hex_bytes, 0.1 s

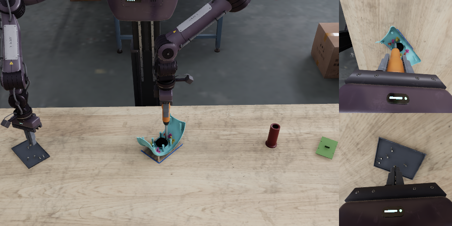R -560 1129 1106, 5 99 -14, -91 11 39, 2. L -14 989 1138, 0 100 0, 1 0 -100, 35. Base. Camera 1176, 0 66 75, 100 0 0

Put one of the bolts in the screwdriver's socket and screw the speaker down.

78C6EA7F08B9898753FFF800800800800800800FFF800800800
